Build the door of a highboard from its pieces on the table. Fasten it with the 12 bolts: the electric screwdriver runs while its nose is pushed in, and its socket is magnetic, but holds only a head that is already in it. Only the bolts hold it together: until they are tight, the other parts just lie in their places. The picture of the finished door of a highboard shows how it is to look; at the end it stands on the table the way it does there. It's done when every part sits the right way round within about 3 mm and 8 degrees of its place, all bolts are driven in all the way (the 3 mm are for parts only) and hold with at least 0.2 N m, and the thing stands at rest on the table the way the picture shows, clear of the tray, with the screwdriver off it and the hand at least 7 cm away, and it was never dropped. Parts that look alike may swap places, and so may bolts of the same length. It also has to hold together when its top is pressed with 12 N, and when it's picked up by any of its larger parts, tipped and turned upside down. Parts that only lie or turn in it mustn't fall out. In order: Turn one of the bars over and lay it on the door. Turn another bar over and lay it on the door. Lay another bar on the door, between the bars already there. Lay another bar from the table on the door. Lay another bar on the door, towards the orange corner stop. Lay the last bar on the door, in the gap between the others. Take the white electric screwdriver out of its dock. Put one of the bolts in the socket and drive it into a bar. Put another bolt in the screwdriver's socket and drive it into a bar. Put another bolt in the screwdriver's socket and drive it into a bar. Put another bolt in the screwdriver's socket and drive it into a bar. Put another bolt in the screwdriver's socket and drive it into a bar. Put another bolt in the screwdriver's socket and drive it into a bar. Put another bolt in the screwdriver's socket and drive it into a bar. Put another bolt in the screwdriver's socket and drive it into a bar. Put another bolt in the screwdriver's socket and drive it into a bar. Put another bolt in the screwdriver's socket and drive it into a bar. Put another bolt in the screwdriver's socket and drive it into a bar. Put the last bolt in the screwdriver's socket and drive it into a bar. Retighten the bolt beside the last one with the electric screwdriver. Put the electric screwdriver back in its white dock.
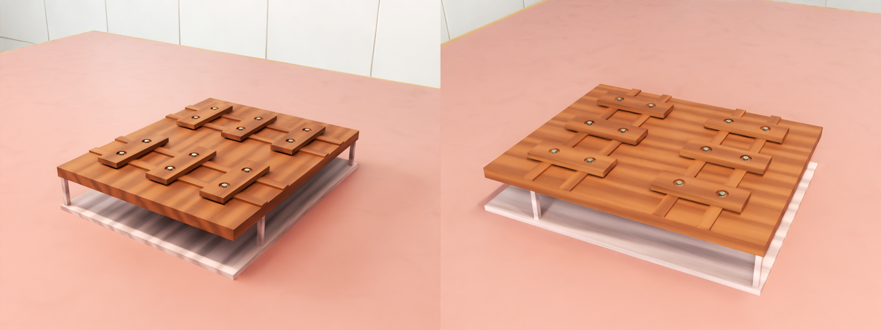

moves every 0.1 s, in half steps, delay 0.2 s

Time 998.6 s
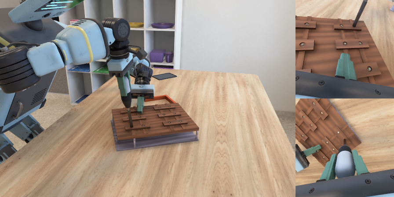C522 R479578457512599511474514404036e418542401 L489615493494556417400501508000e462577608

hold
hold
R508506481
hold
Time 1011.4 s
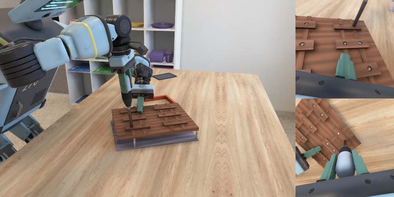C522 R480577460511599504473507404036e421539405 L489615493494557418400500508000e461577608

hold
hold
hold
hold
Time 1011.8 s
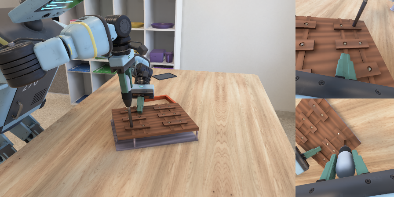C522 R480577460512599504473507404036e421539405 L489615493494557418400500508000e461577608

hold
hold
hold
hold
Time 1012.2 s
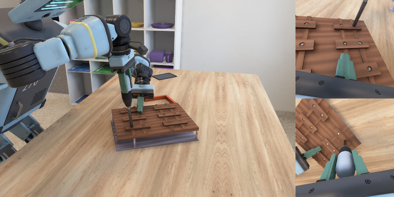C522 R480577459512599504473507404036e420539405 L489615493494557418400500508000e461577608

hold
hold
hold
hold
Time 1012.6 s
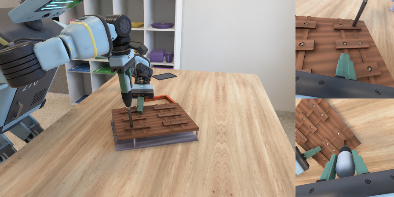C522 R480577459512599504473507404036e420539405 L489615493494557418400500508000e461577608

hold
R506506499
R504504500
hold
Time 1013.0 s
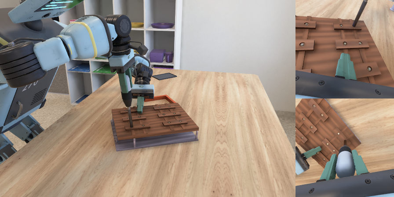C522 R480577459512599504473507404036e421539405 L489615493494557418400500508000e461577608

R506506499
R506504499
hold
hold
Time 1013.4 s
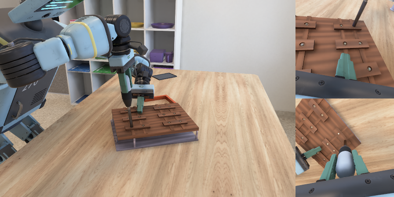C522 R480577459512599504473507404036e421539405 L489615493494557418400501508000e461577608

hold
hold
hold
hold
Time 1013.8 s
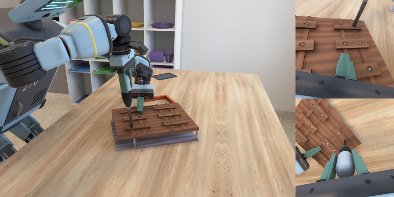C522 R480577459511599505473508404036e420539405 L489615493494557418400500508000e461577608

hold
hold
hold
hold
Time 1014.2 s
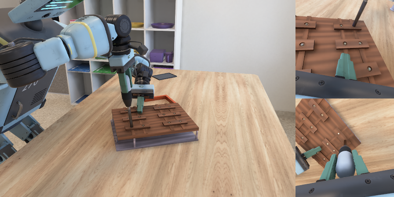C522 R480576459511599505473508404036e421539405 L489615493494557418400500508000e461577608

hold
hold
hold
hold
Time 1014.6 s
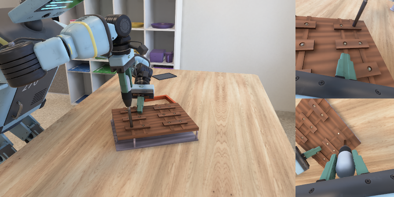C522 R480576459511599504473507404036e420539405 L489615493494557418400500508000e461577608

hold
hold
hold
hold
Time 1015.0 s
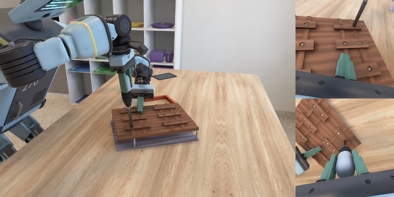C522 R480576459511599504473507404036e420539405 L489615493494557418400500508000e461577608

hold
hold
hold
R504508500503500506524
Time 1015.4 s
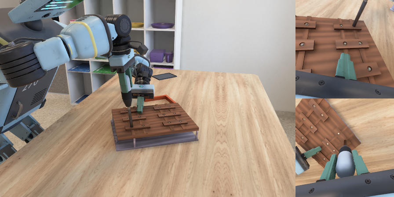C522 R480576459512599505473508404036e421539405 L489615493494557418400500508000e461577608

hold
hold
R506504501
hold
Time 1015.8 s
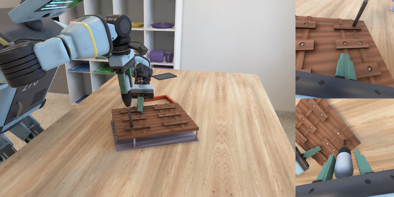C522 R480577459510599505473507404059e421540405 L489615493494557418400500508000e461577608

hold
hold
hold
hold
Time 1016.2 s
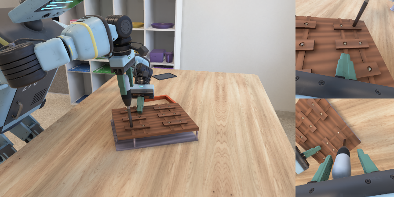C522 R480577459509599506473508404060e421540405 L489615493494557418400500508000e461577608

hold
hold
hold
hold
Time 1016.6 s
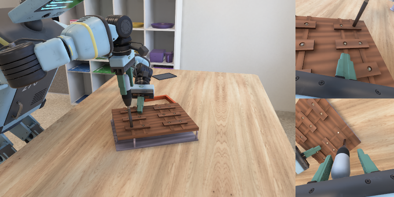C522 R480577459509599506473508404060e421540405 L489615493494557418400500508000e461577608

hold
hold
hold
hold
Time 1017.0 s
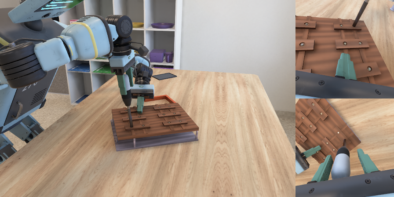C522 R480577459509599506473508404060e421540405 L489615493494557418400500508000e461577608

hold
hold
hold
hold
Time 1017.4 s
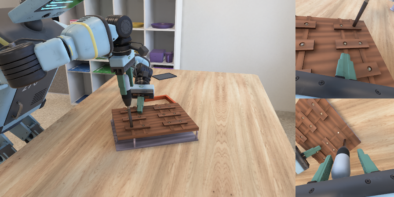C522 R480577459509599506473508404060e421540405 L489615493494557418400500508000e461577608

hold
hold
hold
hold
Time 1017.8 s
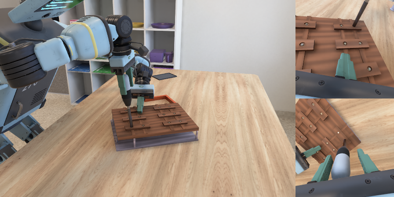C522 R480577459509599506473508404060e421540405 L489615493494557418400500508000e461577608

hold
hold
hold
hold
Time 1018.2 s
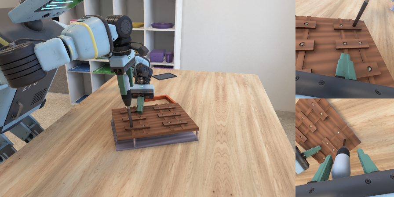C522 R480577459509599506473508404060e421540405 L489615493494557418400500508000e461577608

hold
hold
hold
hold
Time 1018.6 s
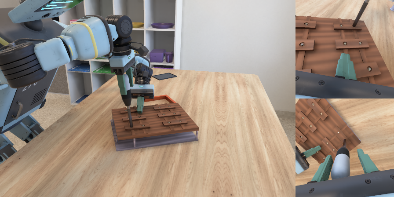C522 R480577459509599506473508404060e421540405 L489615493494557418400500508000e461577608

hold
hold
hold
hold
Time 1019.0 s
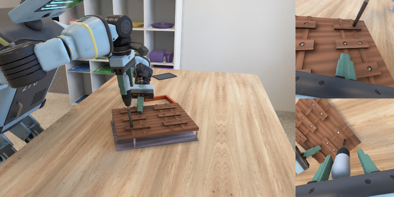C522 R480577459509599506473508404060e421540405 L489615493494557418400500508000e461577608

hold
hold
hold
hold
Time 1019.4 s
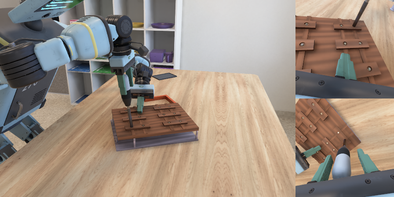C522 R480577459509599506473508404060e421540405 L489615493494557418400500508000e461577608

hold
hold
hold
hold
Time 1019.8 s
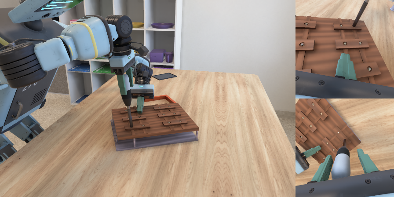C522 R480577459509599506473508404060e421540405 L489615493494557418400500508000e461577608

hold
hold
hold
hold
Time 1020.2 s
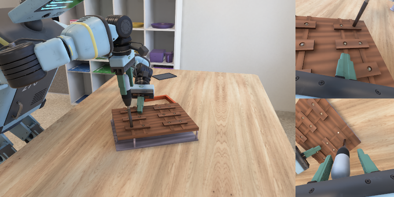C522 R480577459509599506473508404060e421540405 L489615493494557418400500508000e461577608

hold
hold
hold
hold
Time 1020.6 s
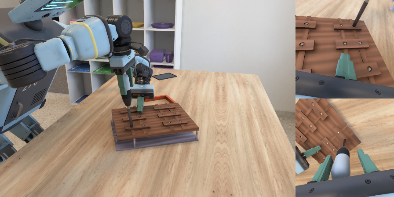C522 R480577459509599506473508404060e421540405 L489615493494557418400500508000e461577608

hold
hold
hold
hold
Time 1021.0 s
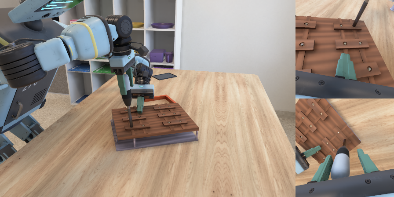C522 R480577459509599506473508404060e421540405 L489615493494557418400500508000e461577608

hold
hold
hold
hold
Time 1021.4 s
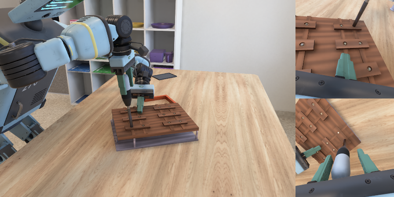C522 R480577459509599506473508404060e421540405 L489615493494557418400500508000e461577608

hold
hold
hold
hold
